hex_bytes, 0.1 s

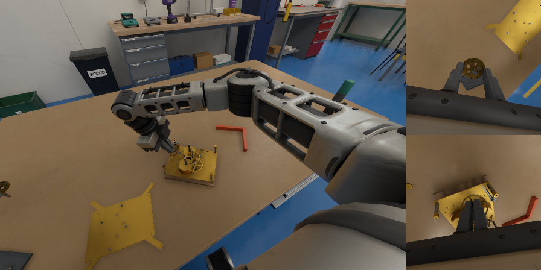R -114 411 343, 35 93 11, 19 -19 96, 4. L -429 292 139, 5 100 7, 72 1 -69, 37. Base. Head -25 45. Camera 488, 0 71 71, 100 0 0

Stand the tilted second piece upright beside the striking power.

7CF81E764800800800FFF800800800800800800BFA800800800800800
